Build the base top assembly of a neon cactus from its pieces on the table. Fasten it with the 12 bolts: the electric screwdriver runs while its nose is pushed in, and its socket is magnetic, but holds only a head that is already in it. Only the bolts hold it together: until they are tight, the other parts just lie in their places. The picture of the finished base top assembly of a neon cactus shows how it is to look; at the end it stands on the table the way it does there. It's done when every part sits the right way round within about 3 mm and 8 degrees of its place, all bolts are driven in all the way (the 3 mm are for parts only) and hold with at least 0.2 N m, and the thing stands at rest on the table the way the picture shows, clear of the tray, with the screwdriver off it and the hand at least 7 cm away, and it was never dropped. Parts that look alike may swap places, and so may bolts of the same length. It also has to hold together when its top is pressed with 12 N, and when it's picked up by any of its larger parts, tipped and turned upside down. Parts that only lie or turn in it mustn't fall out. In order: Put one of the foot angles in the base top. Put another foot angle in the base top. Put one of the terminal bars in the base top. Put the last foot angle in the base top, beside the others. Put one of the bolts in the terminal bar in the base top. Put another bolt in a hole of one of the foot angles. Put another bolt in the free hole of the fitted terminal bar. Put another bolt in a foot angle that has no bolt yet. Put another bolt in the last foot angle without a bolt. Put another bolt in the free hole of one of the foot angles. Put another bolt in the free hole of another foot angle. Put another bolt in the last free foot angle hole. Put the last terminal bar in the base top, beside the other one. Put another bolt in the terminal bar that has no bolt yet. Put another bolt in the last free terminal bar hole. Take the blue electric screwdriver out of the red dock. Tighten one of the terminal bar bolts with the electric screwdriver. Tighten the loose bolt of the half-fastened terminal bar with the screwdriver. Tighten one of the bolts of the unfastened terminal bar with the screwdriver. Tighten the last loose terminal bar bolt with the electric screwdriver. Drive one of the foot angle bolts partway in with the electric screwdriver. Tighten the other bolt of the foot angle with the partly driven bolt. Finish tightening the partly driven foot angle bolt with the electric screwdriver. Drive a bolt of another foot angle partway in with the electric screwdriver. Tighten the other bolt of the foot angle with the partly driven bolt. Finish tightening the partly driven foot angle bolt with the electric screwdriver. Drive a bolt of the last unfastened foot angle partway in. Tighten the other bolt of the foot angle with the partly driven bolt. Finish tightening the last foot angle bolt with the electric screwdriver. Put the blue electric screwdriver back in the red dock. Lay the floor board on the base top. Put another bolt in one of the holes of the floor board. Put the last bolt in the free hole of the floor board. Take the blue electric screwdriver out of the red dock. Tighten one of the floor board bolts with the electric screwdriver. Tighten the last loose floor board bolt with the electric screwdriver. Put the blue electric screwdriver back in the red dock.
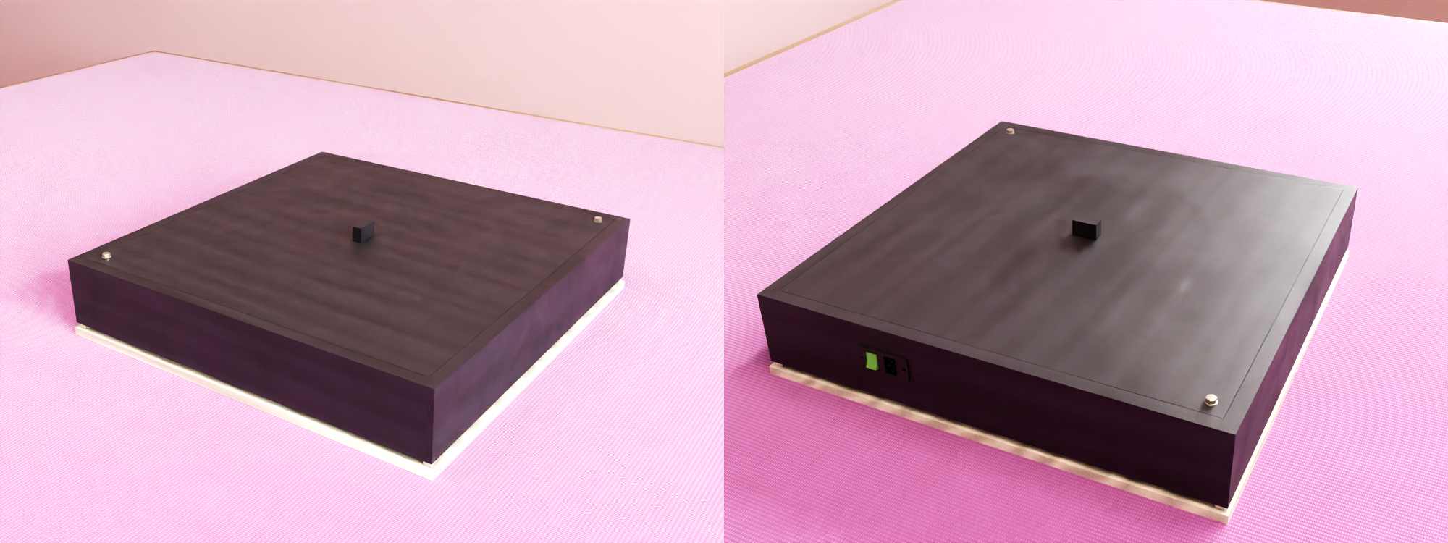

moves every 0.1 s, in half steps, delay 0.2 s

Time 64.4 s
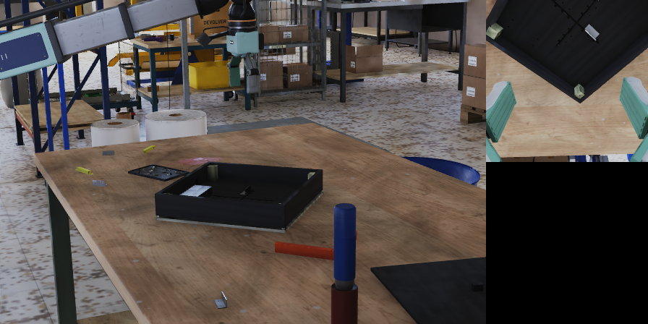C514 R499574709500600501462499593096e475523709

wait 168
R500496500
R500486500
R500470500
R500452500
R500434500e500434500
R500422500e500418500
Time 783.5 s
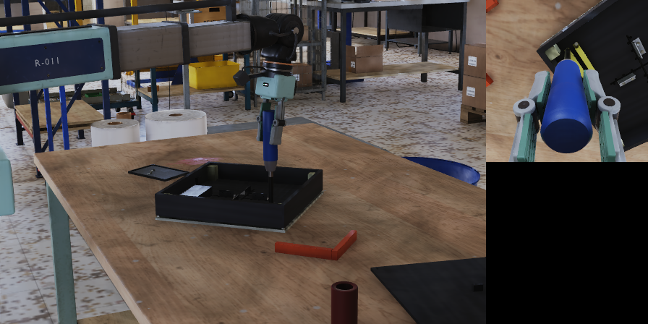C514 R512594677487599490439500580032e500538668

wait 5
R500500500
R500502500
R500506500
R500510500
R500512500
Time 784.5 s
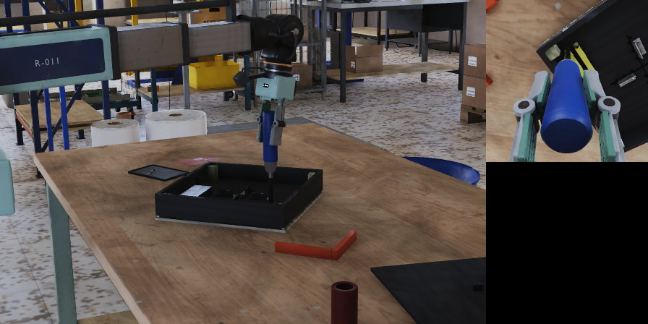C514 R512595677486599490439500580032e500539668

hold
hold
hold
hold
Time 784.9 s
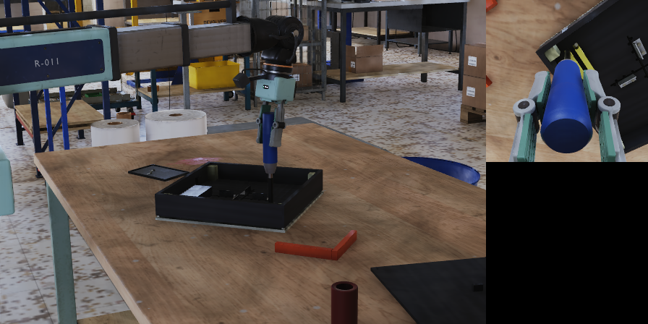C514 R512595677486599490439499580032e500540668

hold
hold
R500508500
hold
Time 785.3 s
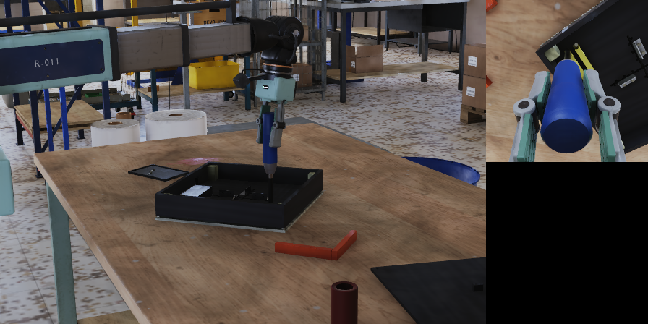C514 R512595677486599490439499580032e500540668

hold
hold
R502508501
hold
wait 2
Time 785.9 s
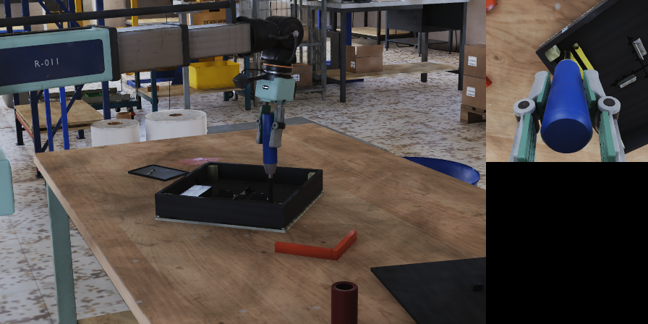C514 R512595677486599490439499580032e500540668

R500508500
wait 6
R500504500
R500500500
R500498500
R500496500
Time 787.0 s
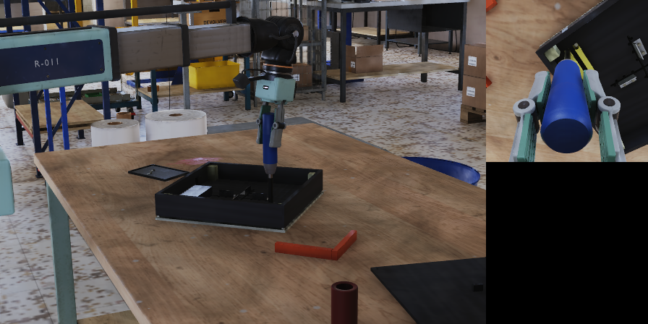C514 R512595677486599490439499580032e500540668

hold
hold
hold
hold
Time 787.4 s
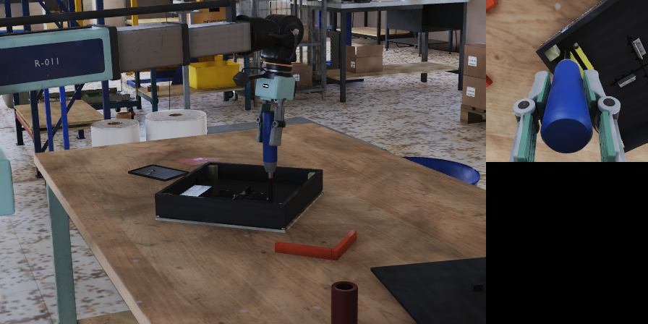C514 R512595677486599490439499580032e500539668

hold
hold
hold
hold
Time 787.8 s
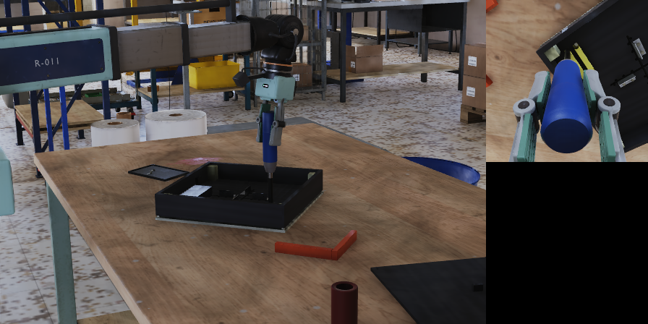C514 R512595677486599490440500580032e500539668

hold
hold
hold
hold
